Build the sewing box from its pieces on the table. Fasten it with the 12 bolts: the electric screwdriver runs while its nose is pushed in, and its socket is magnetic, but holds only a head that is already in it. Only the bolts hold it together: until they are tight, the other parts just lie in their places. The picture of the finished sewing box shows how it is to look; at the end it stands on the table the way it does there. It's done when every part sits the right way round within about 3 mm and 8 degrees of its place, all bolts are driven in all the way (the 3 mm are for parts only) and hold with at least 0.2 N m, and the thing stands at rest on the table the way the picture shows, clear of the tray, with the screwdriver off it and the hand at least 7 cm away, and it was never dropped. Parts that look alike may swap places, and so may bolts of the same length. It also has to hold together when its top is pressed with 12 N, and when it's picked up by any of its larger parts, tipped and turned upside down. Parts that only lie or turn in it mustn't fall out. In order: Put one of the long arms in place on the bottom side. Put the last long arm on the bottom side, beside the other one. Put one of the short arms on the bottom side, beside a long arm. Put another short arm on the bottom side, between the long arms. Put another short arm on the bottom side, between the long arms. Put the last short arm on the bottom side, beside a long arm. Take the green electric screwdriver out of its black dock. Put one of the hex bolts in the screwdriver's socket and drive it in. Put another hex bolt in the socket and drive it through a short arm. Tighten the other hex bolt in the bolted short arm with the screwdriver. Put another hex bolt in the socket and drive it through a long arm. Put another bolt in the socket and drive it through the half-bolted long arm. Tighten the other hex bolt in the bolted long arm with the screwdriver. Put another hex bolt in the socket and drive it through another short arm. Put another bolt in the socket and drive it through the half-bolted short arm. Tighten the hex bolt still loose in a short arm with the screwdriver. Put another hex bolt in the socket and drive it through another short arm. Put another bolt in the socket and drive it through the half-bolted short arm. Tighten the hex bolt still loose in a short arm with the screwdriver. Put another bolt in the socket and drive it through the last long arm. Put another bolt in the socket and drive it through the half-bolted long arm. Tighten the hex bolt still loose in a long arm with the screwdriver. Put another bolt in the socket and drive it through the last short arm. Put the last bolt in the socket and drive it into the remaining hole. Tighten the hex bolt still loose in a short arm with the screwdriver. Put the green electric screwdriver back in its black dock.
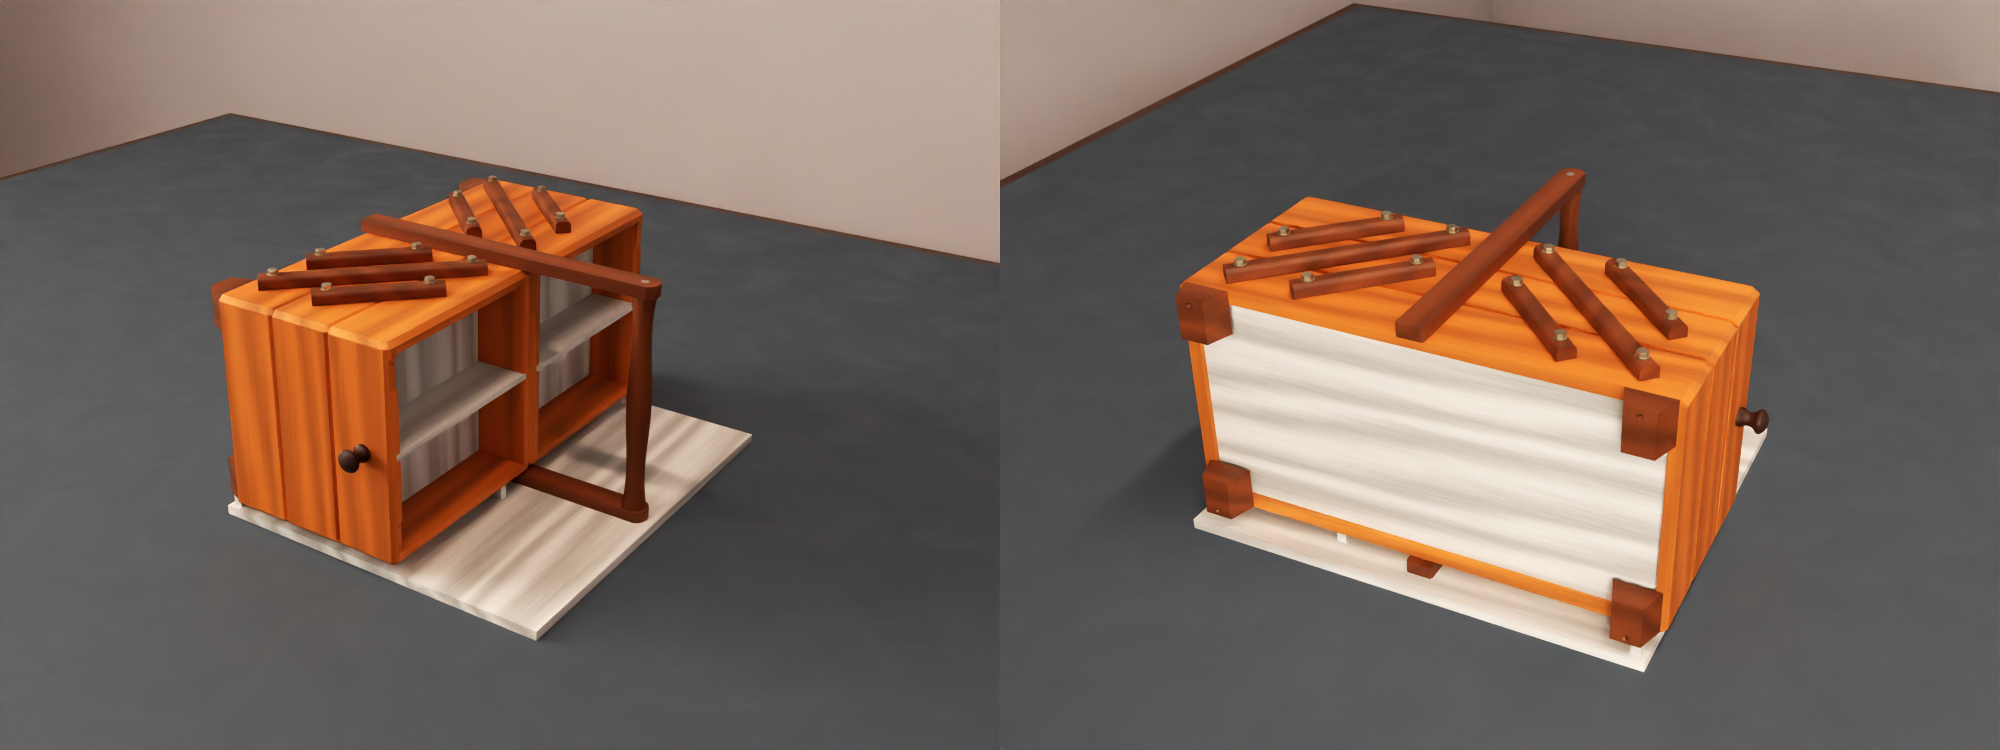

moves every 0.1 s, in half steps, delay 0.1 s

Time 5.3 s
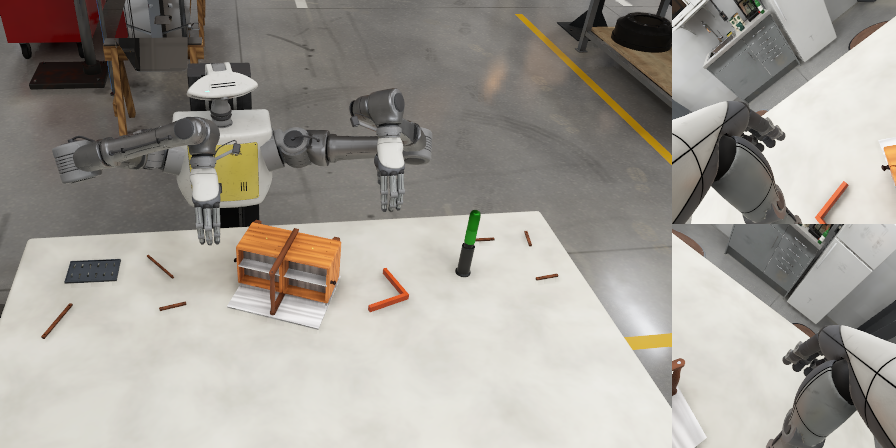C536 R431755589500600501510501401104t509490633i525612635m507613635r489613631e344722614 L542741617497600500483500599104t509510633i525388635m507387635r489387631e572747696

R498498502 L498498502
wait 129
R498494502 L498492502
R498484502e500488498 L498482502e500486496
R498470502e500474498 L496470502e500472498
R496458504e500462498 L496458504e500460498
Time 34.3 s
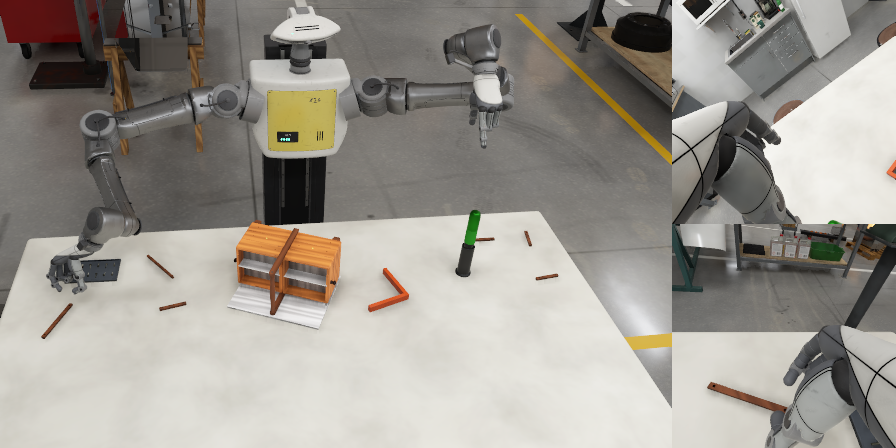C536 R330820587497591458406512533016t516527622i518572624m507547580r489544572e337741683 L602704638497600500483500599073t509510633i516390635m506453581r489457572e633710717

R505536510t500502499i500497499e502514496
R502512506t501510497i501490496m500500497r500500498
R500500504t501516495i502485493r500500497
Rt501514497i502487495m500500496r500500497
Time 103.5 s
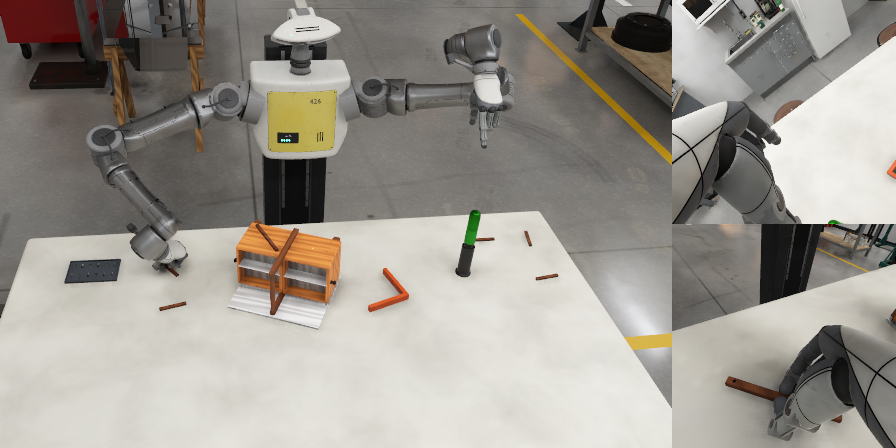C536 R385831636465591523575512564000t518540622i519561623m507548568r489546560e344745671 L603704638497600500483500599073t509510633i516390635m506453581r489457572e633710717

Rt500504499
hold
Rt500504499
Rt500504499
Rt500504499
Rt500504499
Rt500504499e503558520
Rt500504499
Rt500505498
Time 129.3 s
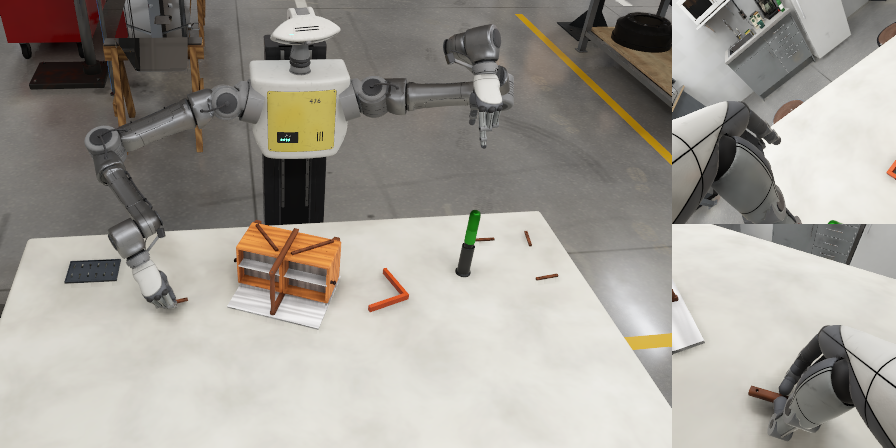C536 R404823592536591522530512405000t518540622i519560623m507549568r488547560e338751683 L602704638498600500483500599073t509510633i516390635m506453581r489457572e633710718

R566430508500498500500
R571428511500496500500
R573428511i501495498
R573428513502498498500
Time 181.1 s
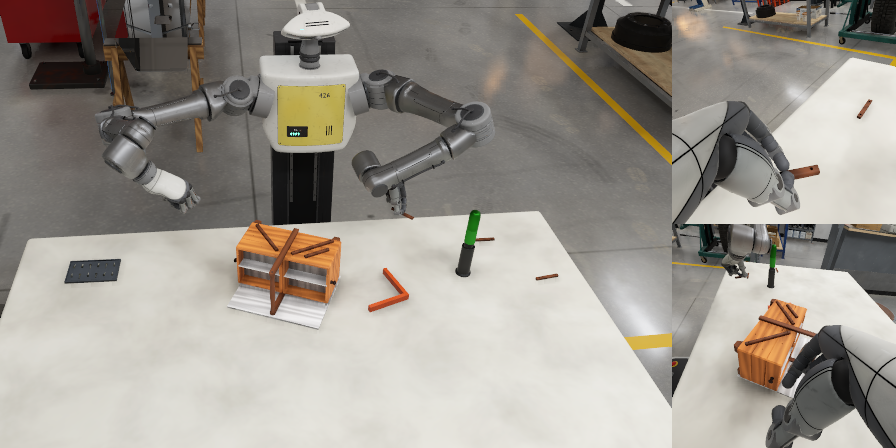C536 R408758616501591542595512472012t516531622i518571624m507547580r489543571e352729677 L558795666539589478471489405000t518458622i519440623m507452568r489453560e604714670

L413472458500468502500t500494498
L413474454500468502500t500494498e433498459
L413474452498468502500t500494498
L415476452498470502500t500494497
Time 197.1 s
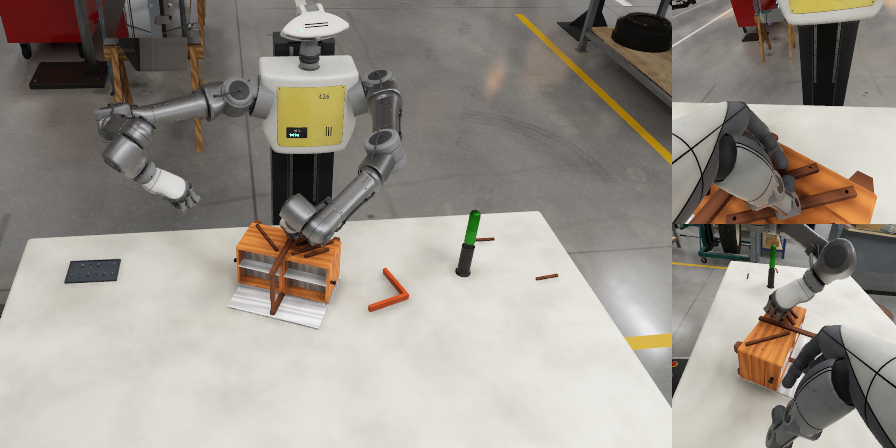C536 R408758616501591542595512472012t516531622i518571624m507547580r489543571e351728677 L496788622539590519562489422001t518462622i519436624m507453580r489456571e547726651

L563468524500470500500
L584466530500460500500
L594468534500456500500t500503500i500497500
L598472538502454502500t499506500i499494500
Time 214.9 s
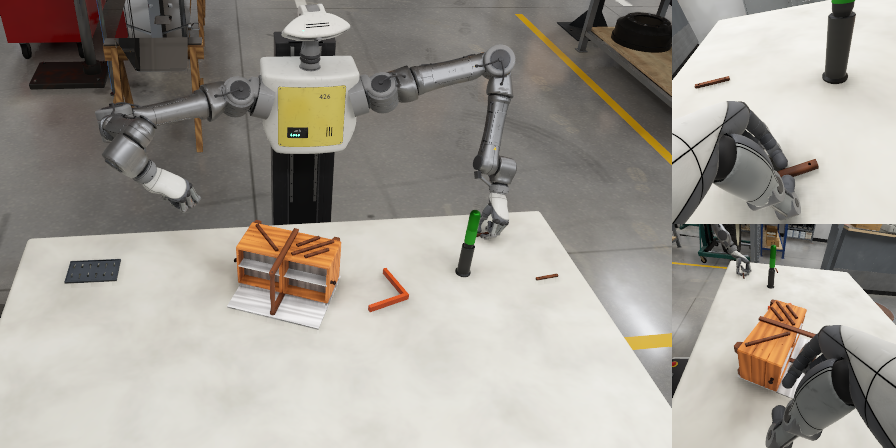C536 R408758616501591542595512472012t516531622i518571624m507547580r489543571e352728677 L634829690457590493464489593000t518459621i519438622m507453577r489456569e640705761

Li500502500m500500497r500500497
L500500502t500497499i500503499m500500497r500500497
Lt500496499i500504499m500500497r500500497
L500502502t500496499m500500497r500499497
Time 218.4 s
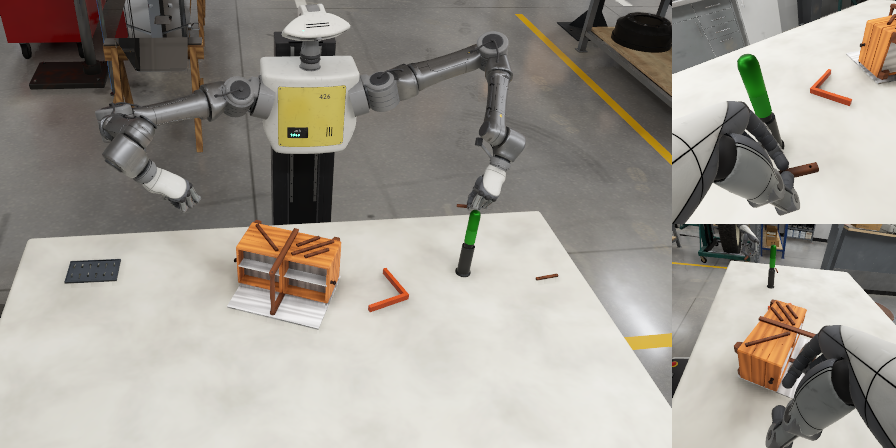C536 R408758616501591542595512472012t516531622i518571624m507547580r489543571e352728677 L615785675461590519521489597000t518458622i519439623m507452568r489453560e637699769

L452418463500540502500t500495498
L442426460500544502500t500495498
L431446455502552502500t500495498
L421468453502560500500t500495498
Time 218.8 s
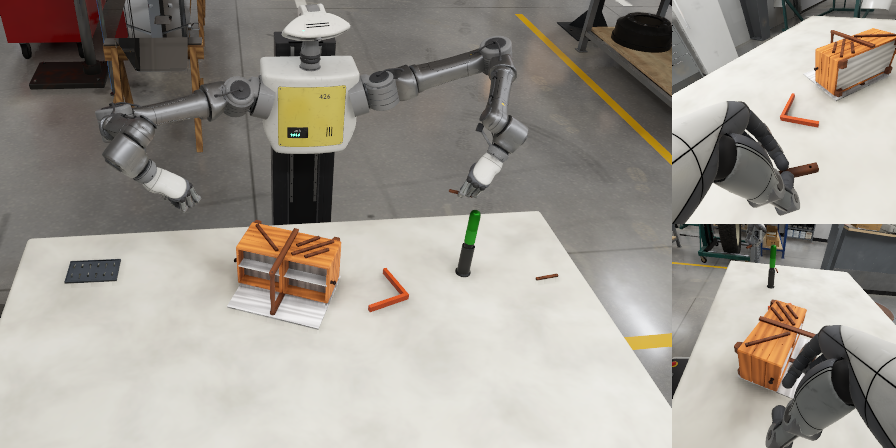C536 R408758616501591542595512472012t516531622i518571624m507547580r489543571e352728677 L603771666470590532554489583000t518458622i519439623m507452568r489453560e639699756

L415488452500562500500t500495498
L411500456500562502500t500495498
L412506460500562502500t500495498e481506364
L414506460500562502500t500495498
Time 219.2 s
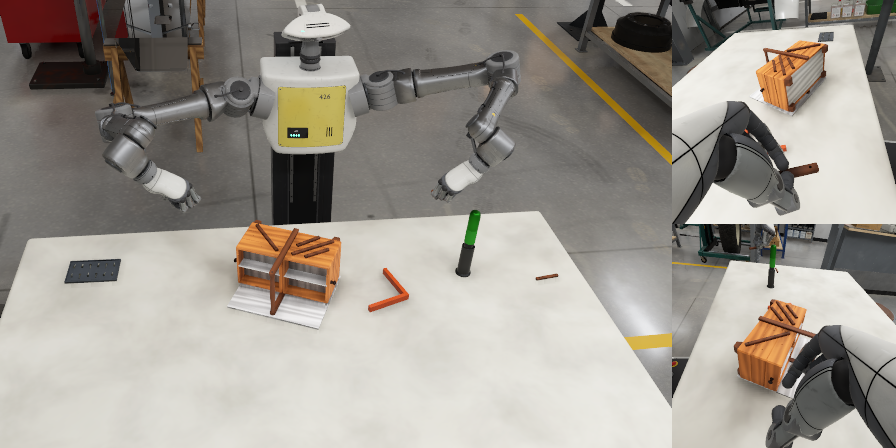C536 R408758616501591542595512472012t516531622i518571624m507547580r489543571e352728677 L585771656488590542587489549000t518458622i519439623m507452568r489453560e638700728

L414504462500562500500t500495498
L416506464500562500500t500495498
L416506466500562500500t500495498e440514374
L414506470500562500500t500495498
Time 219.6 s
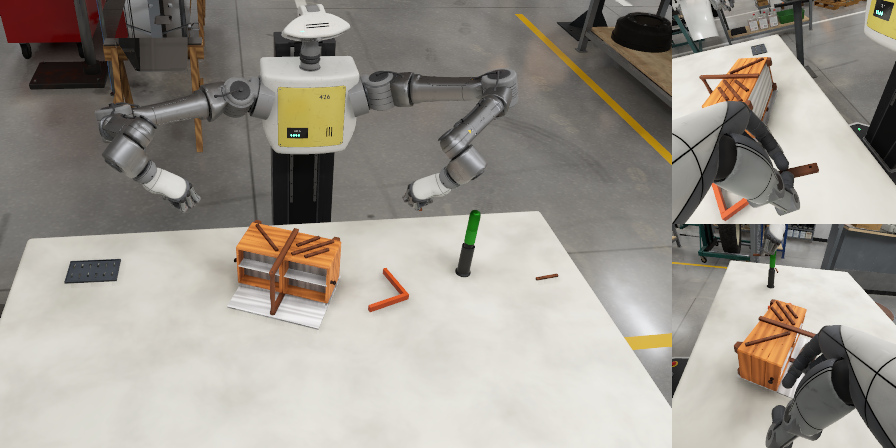C536 R408758616501591542595512472012t516531622i518571624m507547580r489543571e352728677 L568773647508590543599489503000t518458622i519439623m507452568r489453560e628703701

L414506472500562500500t500495498
L415504474500562500500t500495498
L415502478500562500500t500495498e408514402
L417502481500562500500t500495498
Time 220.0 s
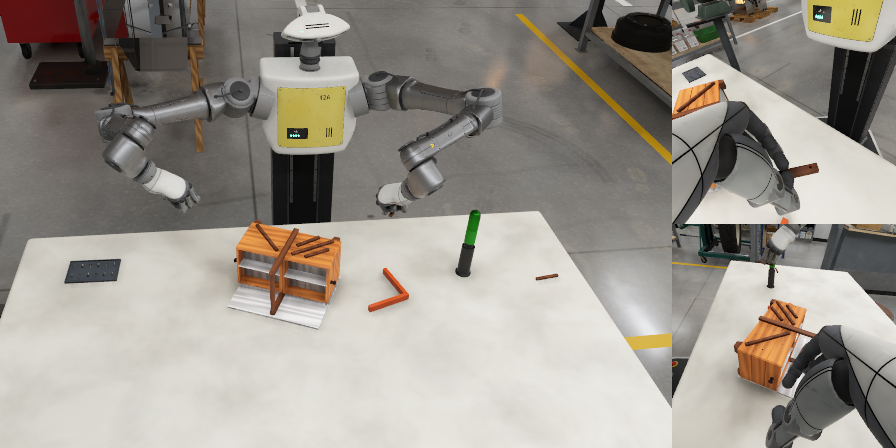C536 R408758616501591542595512472012t516531622i518571624m507547580r489543571e352728677 L552774640525590537592490462000t518458622i519439623m507452568r489453560e611706678

L417502483498562500500t500495498
L417504483498562500500t500495498e389504427
L417504485500562500500t500495498
L417504487500562500500t500495498e383506446
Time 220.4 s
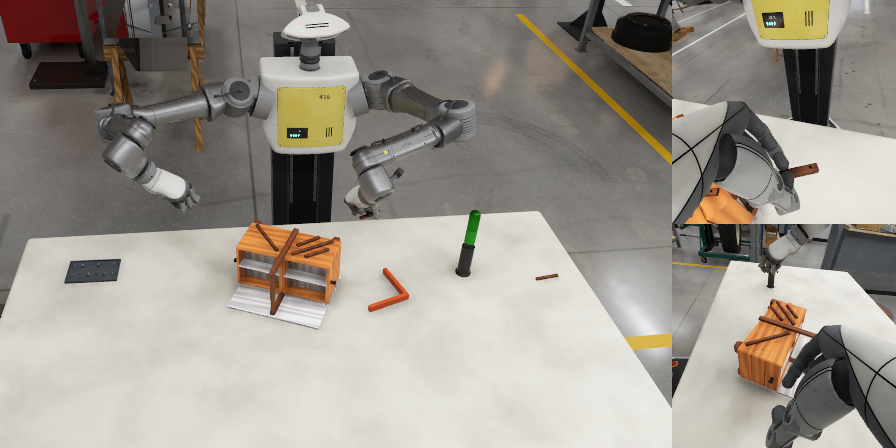C536 R408758616501591542595512472012t516531622i518571624m507547580r489543571e351728677 L534775634539590521564490424000t518458622i519439623m507452568r489453560e588708662

L421504489498562500500t500495498
L422506493498562500500t500495498e388502467
L422506497498564500500t500495498e379480478
L420504499498564500500t500495498e377470488
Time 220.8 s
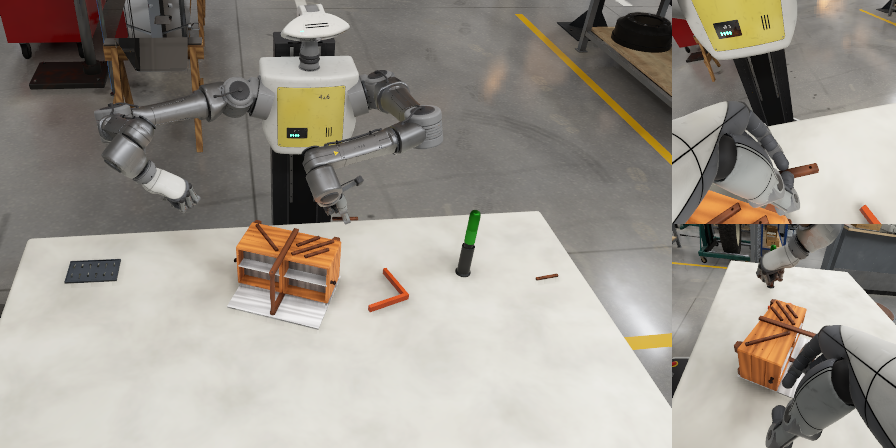C536 R408758616501591542595512472012t516531622i518571624m507547580r489543571e352728677 L516777630544590500522490403000t518458622i519439623m507452568r489453560e563706654

L420502499498562500500t500495498e376464498
L422504499498562500500t500495498e379466506
L424506501498562500500t500495498e385470514
L424504501500562502500t500495498e399482515
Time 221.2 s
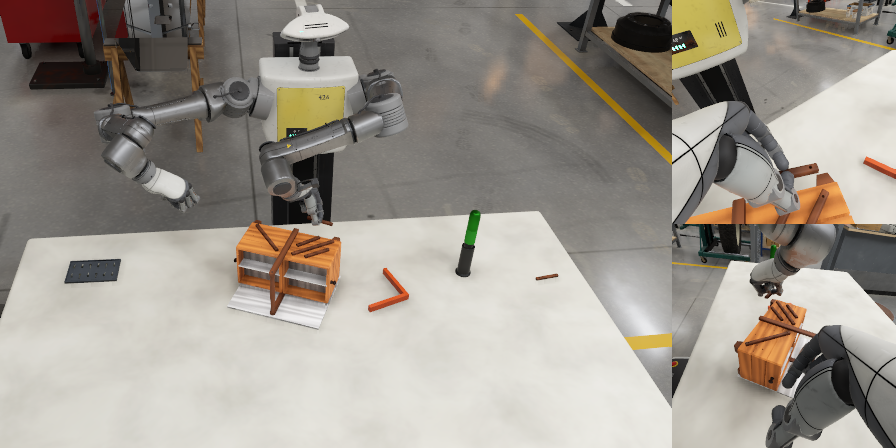C536 R408758616501591542595512472012t516531622i518571624m507547580r489543571e352728677 L497778628540590480475490404000t518458622i519439623m507452568r489453560e538699655

L424504503500564502500t500495498
L426508505498564502500t500495498e418494521
L427516505498562500500t500495498e420492525
L427520505498560500500t500495498
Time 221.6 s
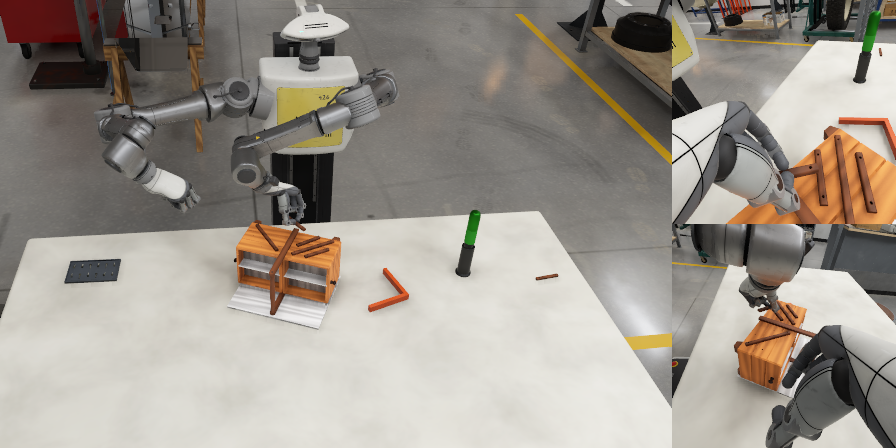C536 R408758616501591542595512472012t516531622i518571624m507547580r489543571e352728677 L476781627524590463429490430000t518458622i519439623m507452568r489453560e520697660

L443524506498548502500t500495498
L464526506498532502500t500495498
L484520503500518502500t500495498
L496510504500506502500t500495498
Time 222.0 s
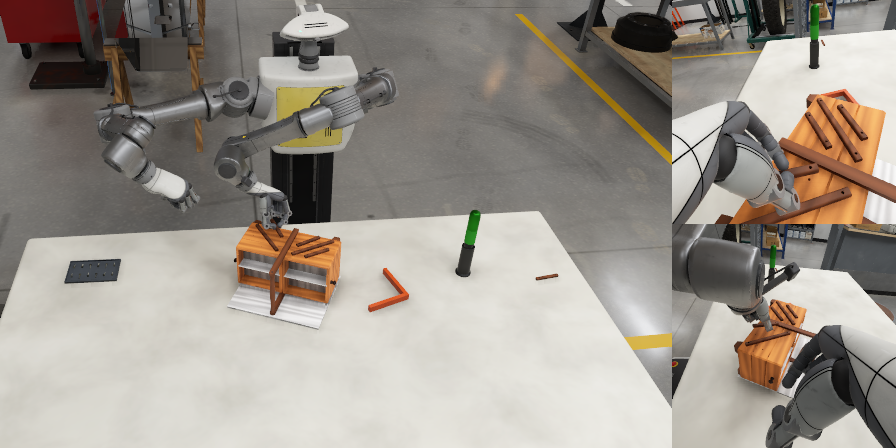C536 R408758616501591542595512472012t516531622i518571624m507547580r489543571e352728677 L468786628515590459416490447000t518458622i519439623m507452568r489453560e513700661

L502502502t500495498
Lt500495498e494500504
L502498502t500495498
Lt500495498
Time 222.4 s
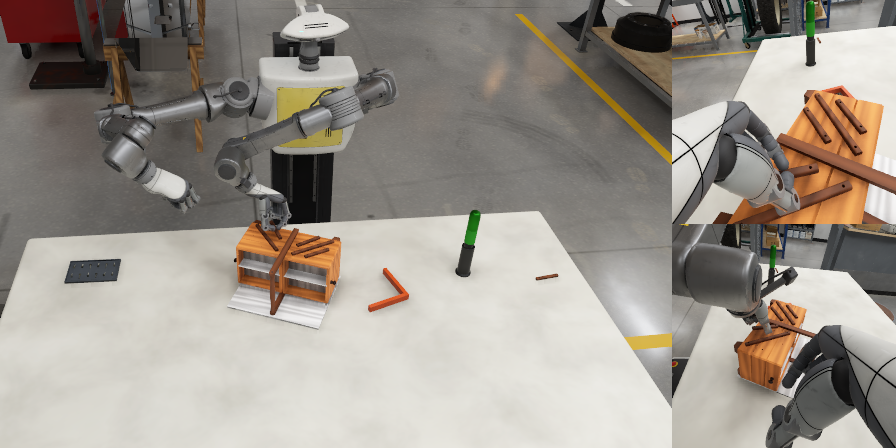C536 R408758616501591542595512472012t516531622i518571624m507547580r489543571e352729677 L468786628515590458416489447000t518458622i519439623m507452568r489453560e513700661

Lt500495498
Lt500495498
Lt500495498
Lt500495498
Lt500495498
Lt500495498
Lt500495498
Lt500495498
Lt500495499
Lt500495499
Lt500495498
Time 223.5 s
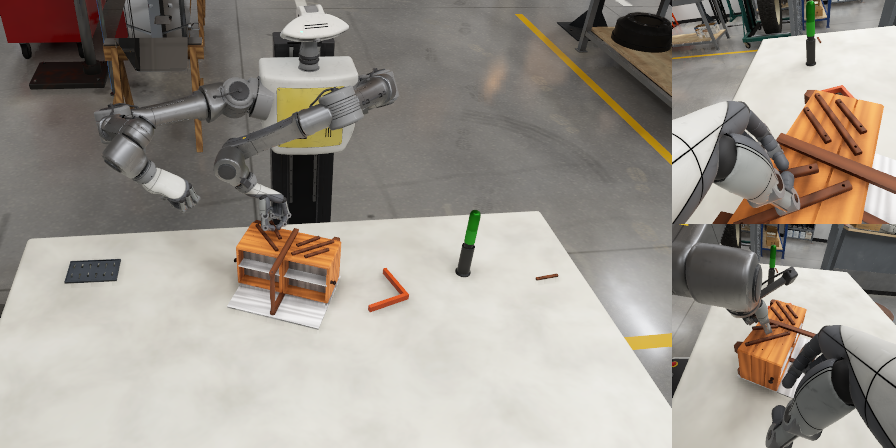C536 R408758616501591542595512472012t516531622i518571624m507547580r489543571e352729677 L468786628515590459416489447000t518458622i519439623m507452568r489453560e513700661

Lt500495498i501505498
Lt500495498
L502502502500496500500t500495498
L502508504500492500500t500495498
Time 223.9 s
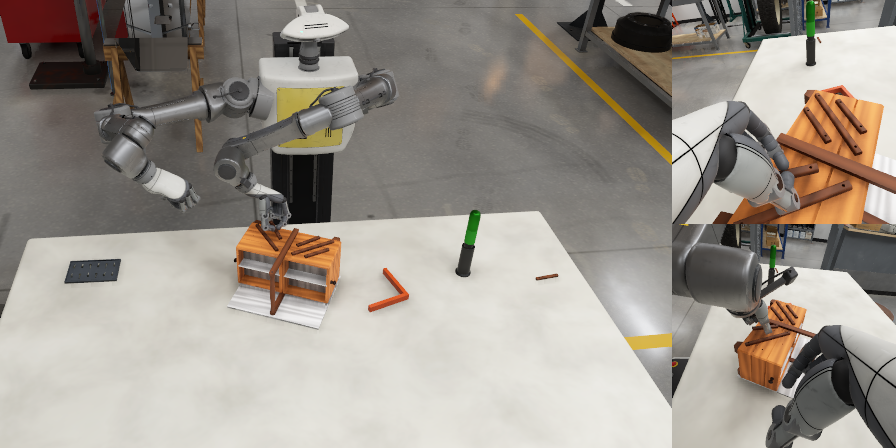C536 R408758616501591542595512472012t516531622i518571624m507547580r489543571e352729677 L468786628515590459416489446000t518458622i519439623m507452568r489453560e513700661

L502514504500490500500t500495498
L502514502500492500500t500495498e499532492
L502512504t500495498
L502510504t500495498e503528492
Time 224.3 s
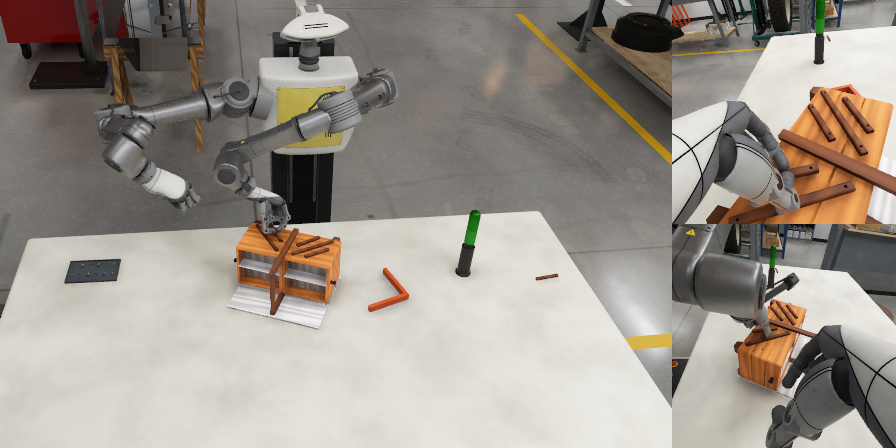C536 R408758616501591542595512472012t516531622i518571624m507547580r489543571e352728677 L468790628518590460420490441000t518458622i520439623m507452568r489453560e513705660

Lt500495498
L502502502t500496499i500504499
Lt500499500i500501500
Lt500501500i500499500
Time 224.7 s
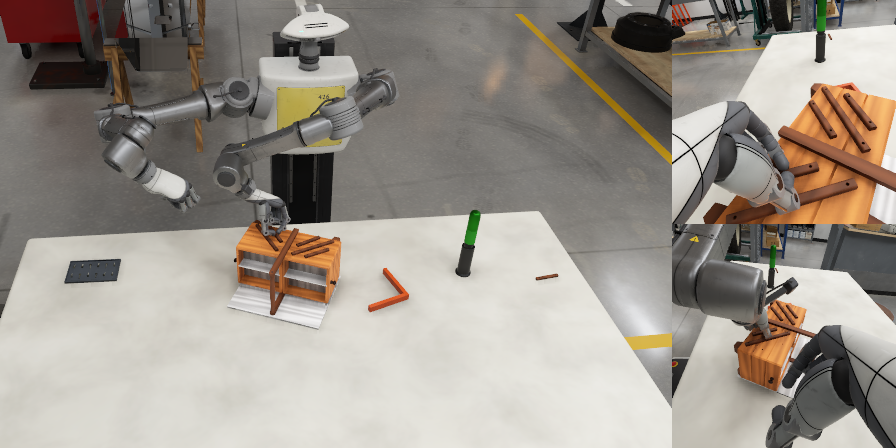C536 R408758616501591542595512472012t516531622i518571624m507547580r489543571e352728677 L468791628518590460420490441000t518458622i519440623m507452568r489453560e514707659

Lt500503500i500497500m500501502r500501502
hold
Lt500503500m500501503r500501503
Lm500501506r500501505
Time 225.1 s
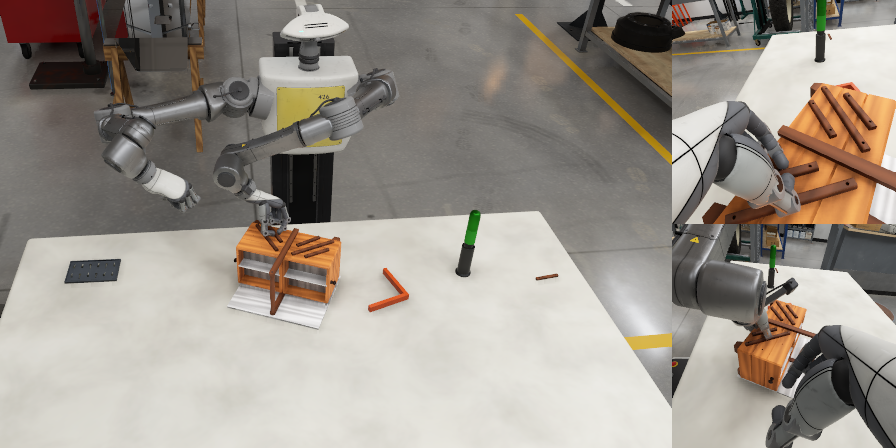C536 R408758616501591542595512472012t516531622i518571624m507547580r489543571e352728677 L468791628518590460420490441000t518461622i519437623m507453571r489455563e514707659

L502496502r500501505
Lm500500505r500501504
Li500500501m500500504r500501504
Lr500501504
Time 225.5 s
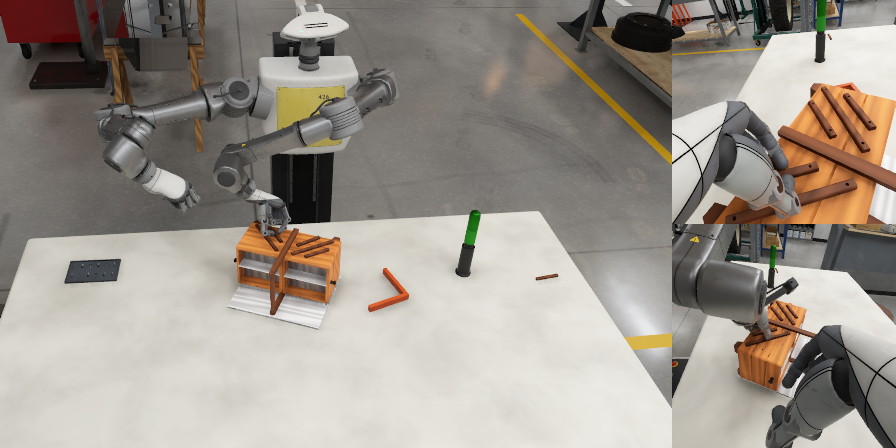C536 R408758616501591542595512472012t516531622i518571624m507547580r489543571e352728677 L468791628518590460420490441001t518462622i519436624m507453577r489456568e514706659

Lm500500502
Lm500499502
Lr500500501
hold
Li499500500
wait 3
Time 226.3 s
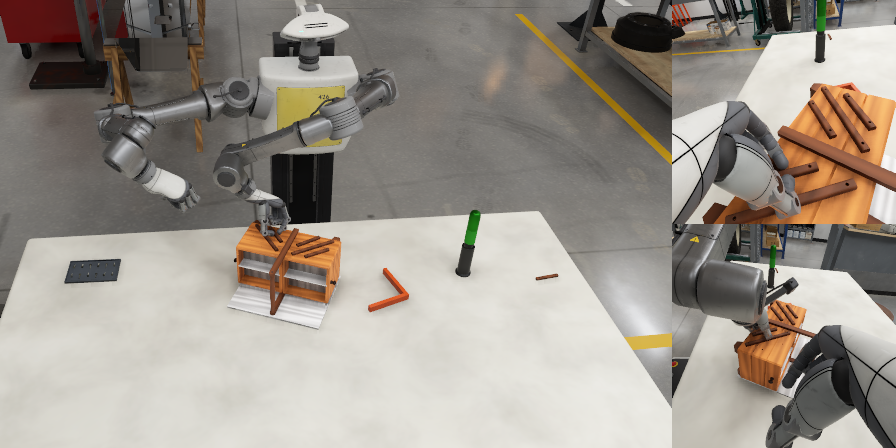C536 R408758616501591542595512472012t516531622i518571624m507547580r489543571e352728677 L468790628518590460420490441001t518462622i519436624m507453579r489457571e514706659

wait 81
L502496502
hold
L502492502
L502484502
L502478502
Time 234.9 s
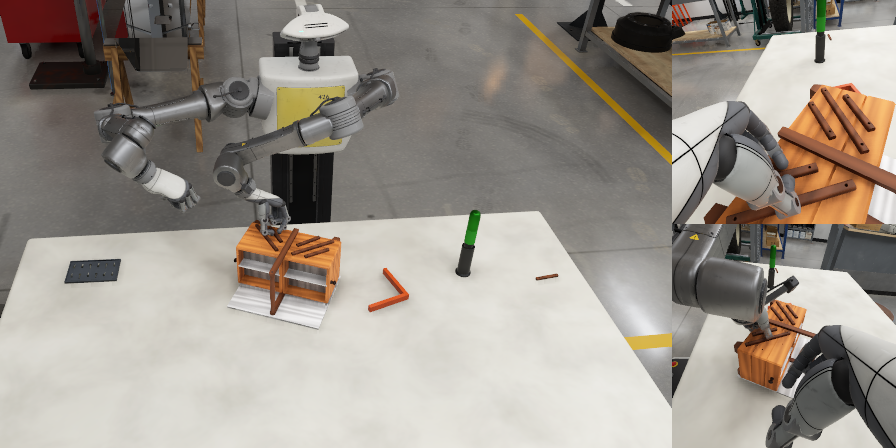C536 R408758616501591542595512472012t516531622i518571624m507547580r489543571e352728677 L468788628518590460420490441001t518462622i519436624m507453579r489457571e514706659

L502476504500498500500e493482508
L500474504
L500474502e489476511
L502476502
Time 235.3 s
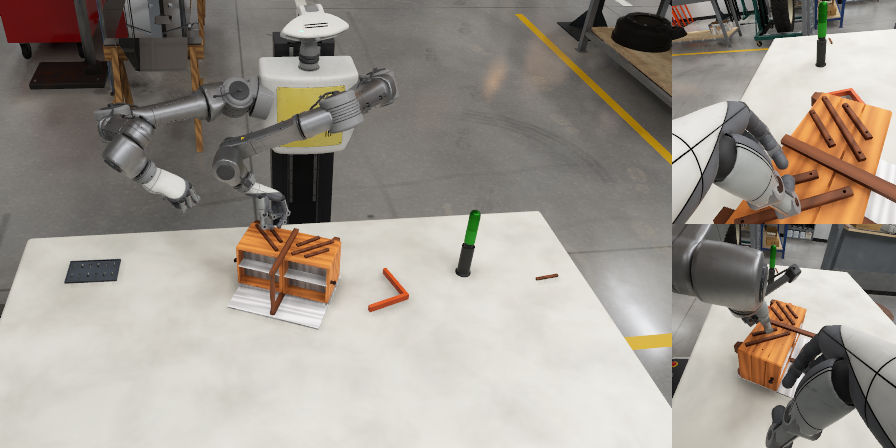C536 R408758616501591542595512472012t516531622i518571624m507547580r489543571e352728677 L467784628518590460420490441001t518462622i519436624m507453579r489457571e513700661

L504474500
L504474500e498486506
L502474502
L502472504
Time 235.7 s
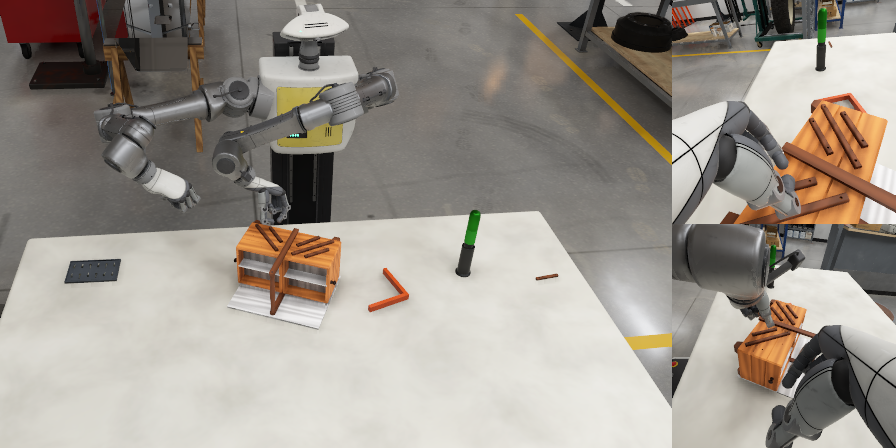C536 R408758616501591542595512472012t516531622i518571624m507547580r489543571e352728677 L468778628518590460420490441001t518462622i519436624m507453579r489457571e513696662

L502474504
L502476502
L502474502e493482510
L502474502e489476515
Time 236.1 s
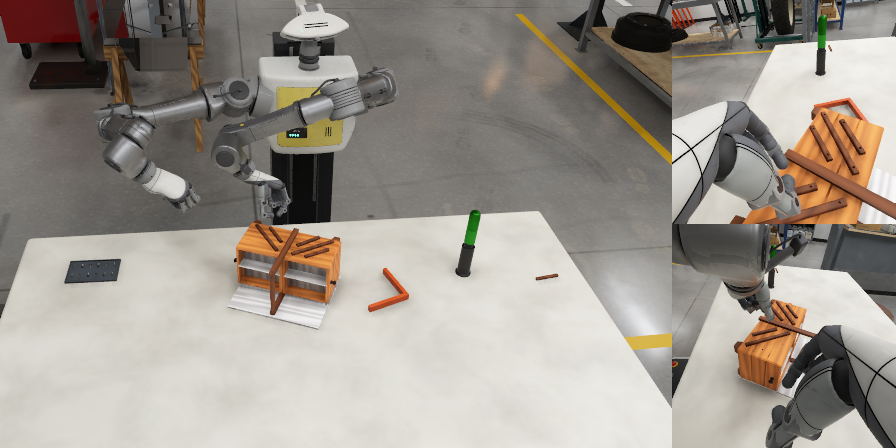C536 R408758616501591542595512472012t516531622i518571624m507547580r489543571e352728677 L468773628518590460420490441001t518462622i519436624m507453579r489457571e513692663

L502474502e489478515
L502472502
L502474502
L502476502
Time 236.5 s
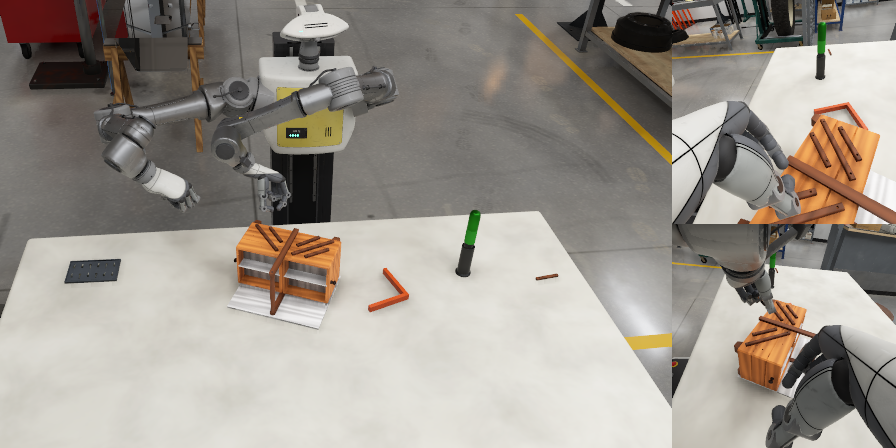C536 R408758616501591542595512472012t516531622i518571624m507547580r489543571e352728677 L468768628518590460420490441001t518462622i519436624m507453579r489457571e513688666

L504476502e496488506
L504474502
L504474504
L504474504
